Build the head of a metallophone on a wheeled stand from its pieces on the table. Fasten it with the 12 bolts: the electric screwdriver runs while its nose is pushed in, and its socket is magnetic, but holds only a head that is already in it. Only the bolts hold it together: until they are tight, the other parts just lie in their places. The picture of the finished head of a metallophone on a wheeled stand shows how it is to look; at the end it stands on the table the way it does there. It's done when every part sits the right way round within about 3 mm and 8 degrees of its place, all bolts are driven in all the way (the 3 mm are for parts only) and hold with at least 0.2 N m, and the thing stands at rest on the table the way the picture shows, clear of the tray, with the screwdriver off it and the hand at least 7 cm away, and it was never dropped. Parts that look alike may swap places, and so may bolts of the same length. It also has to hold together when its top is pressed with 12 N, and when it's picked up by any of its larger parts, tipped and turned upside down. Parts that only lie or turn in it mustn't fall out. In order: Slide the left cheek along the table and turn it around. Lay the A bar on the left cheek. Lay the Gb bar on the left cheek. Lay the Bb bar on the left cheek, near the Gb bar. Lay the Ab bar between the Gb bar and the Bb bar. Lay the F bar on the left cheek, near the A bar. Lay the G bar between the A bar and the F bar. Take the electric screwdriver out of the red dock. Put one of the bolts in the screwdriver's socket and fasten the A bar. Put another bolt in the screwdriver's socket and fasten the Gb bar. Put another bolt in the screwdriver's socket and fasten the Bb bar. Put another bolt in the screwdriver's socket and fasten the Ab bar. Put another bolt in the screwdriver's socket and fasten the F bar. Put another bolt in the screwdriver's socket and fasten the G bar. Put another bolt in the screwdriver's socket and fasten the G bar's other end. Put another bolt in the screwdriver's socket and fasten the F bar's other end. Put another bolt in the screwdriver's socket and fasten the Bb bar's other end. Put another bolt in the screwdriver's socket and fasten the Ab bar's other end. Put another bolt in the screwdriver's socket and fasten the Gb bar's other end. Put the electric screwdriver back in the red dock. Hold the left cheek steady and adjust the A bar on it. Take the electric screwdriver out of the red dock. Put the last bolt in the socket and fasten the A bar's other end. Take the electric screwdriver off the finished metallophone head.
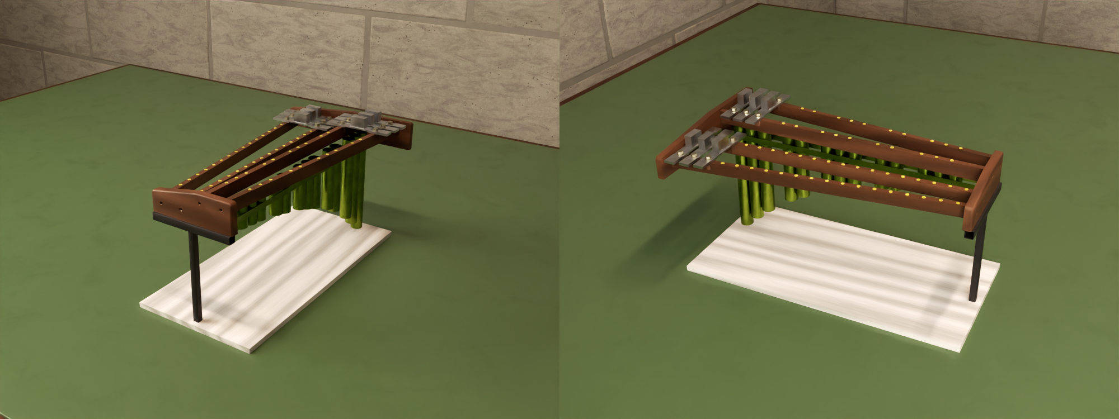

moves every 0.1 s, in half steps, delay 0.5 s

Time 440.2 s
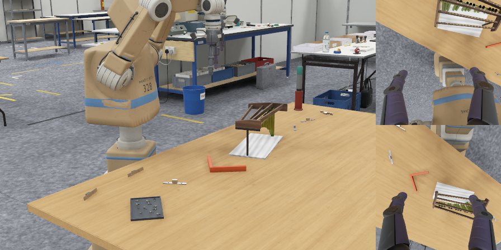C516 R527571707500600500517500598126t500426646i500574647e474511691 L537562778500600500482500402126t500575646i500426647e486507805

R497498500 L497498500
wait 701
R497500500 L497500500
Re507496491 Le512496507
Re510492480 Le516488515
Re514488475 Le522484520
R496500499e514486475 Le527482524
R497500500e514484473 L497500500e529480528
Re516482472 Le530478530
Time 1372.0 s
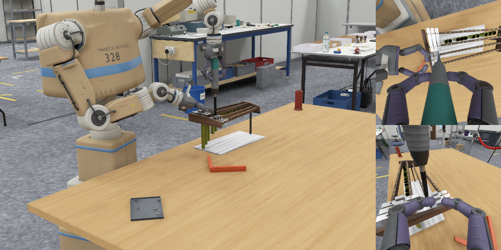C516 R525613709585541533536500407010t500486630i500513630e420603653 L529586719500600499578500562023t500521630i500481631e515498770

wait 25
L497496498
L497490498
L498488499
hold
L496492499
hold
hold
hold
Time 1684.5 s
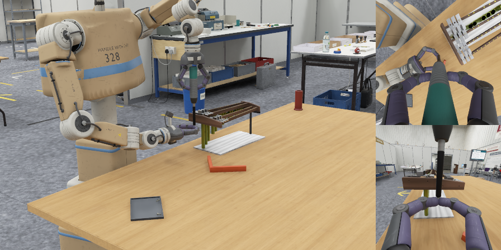C516 R509628703575500566566499425000t500493629i500506630e410603631 L508590701500600500598500521023t500522630i500481631e510498753

L499498502500540500500e492492497
L499496502500538500500
L498496503500538500500
L498496503500540500500
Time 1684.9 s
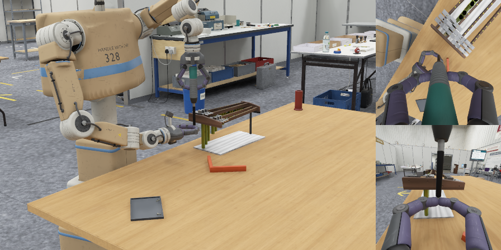C516 R509628703575499566566499425000t500493629i500506630e411603631 L508590701500600500599500488023t500522630i500481631e509497752

L499496502498540499500
Rt500504498 L499494502498530499500
hold
hold
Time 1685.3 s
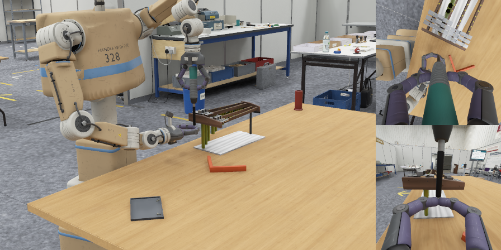C516 R509628703575499566566499425000t500493629i500506630e411603631 L507591702500600500593500464023t500522630i500481631e508495752

L497496500500500500500
hold
hold
hold
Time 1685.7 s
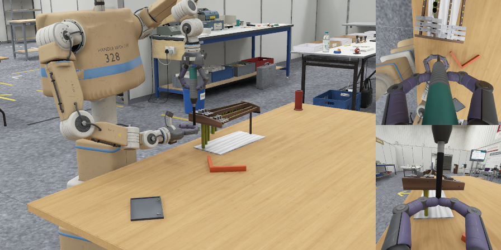C516 R509627703575499566566499425000t500493629i500506630e411603631 L507591702500600500582500442023t500522630i500481631e507494752

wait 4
L499494502500496500500
L499496502500482500500
L497496500498468499500
L497496500498462499500
L497496500500460500500
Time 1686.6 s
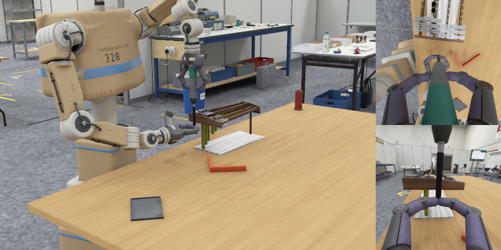C516 R509628703575500566566499425000t500493629i500506630e410603631 L507591702500600500582500442023t500522630i500481631e507495752

L498496499500460500500
L497496500500460500500e502504497
L497496500500460500500
L499496502500460500500
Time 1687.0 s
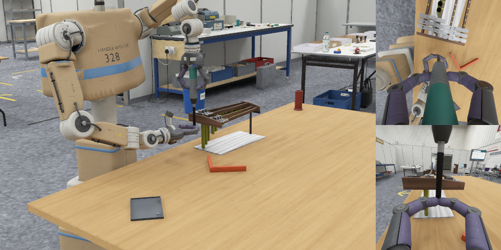C516 R509628703575500566566499425000t500493629i500506630e410603631 L507591702500600500591499459023t500522630i500481631e508496752

L499496502500460500500
L499496502500460500500
L497496500498460499500
L497494500498460499500
